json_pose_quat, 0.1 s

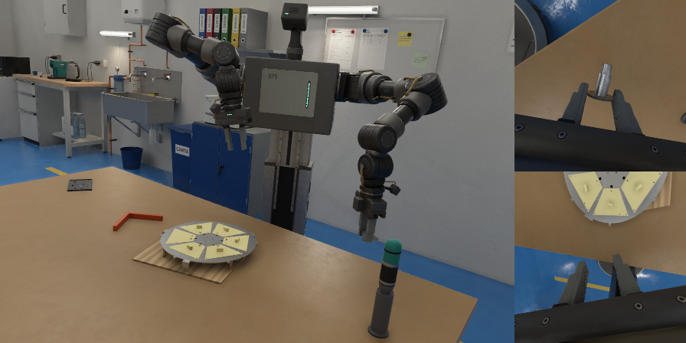R 448 -104 1071, 0 20 -98, -11 -97 -19, 37. L 556 328 880, -1 1 -100, 92 40 0, 35. Base. Camera 1725 231 1353, -94 -19 -26, -22 97 7
{"right": {"position": [0.448, -0.104, 1.071], "rotation": [0.098, -0.994, 0.056, 0.005], "gripper": 0.037}, "left": {"position": [0.556, 0.328, 0.880], "rotation": [0.006, -0.550, -0.835, -0.003], "gripper": 0.035}, "base": [0.000, 0.000, 0.000]}

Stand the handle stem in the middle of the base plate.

{"right": {"position": [0.449, -0.064, 1.076], "rotation": [0.123, -0.991, 0.056, 0.007], "gripper": 0.040}, "left": {"position": [0.546, 0.319, 0.887], "rotation": [0.011, -0.702, -0.712, -0.012], "gripper": 0.000}}
